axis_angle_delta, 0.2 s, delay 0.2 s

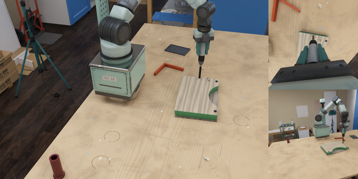R 386 188 966, 0 0 -100, 90 44 0, 32. Camera 557 -1236 1749, -30 76 -58, 94 34 -5

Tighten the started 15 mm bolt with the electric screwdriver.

position: 0.0 0.0 -0.6; rotation: -0.26 0.68 0.69 0.1; gripper: 0.0
